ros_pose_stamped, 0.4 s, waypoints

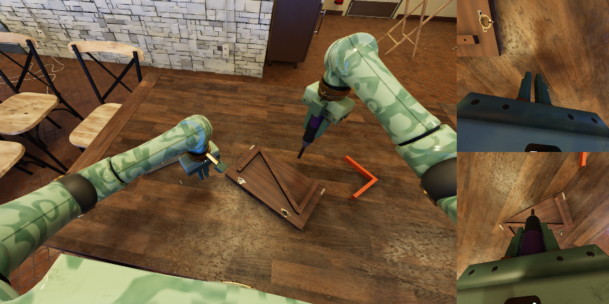R 554 -167 997, -1 0 -100, -71 -70 0, 33. L 438 148 843, 0 0 -100, -72 70 0, 9. Base. Camera 131 13 1395, 60 10 -80, 16 -99 0
right_pose: {position: {x: 0.5538, y: -0.1670, z: 0.9973}, orientation: {x: 0.923, y: -0.385, z: -0.003, w: 0.001}}
right_gripper: {position: 0.0333}
left_pose: {position: {x: 0.4383, y: 0.1483, z: 0.8426}, orientation: {x: -0.388, y: 0.922, z: 0.000, w: 0.000}}
left_gripper: {position: 0.0088}
base: {forward: 0.0000, left: 0.0000, turn_left: 0.000}

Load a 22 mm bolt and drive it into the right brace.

right_pose: {position: {x: 0.5531, y: -0.1674, z: 0.9988}, orientation: {x: 0.923, y: -0.385, z: -0.002, w: 0.001}}
right_gripper: {position: 0.0234}
left_pose: {position: {x: 0.4376, y: 0.1481, z: 0.8430}, orientation: {x: -0.388, y: 0.922, z: 0.000, w: 0.001}}
left_gripper: {position: 0.0094}
base: {forward: 0.0000, left: 0.0788, turn_left: 0.001}
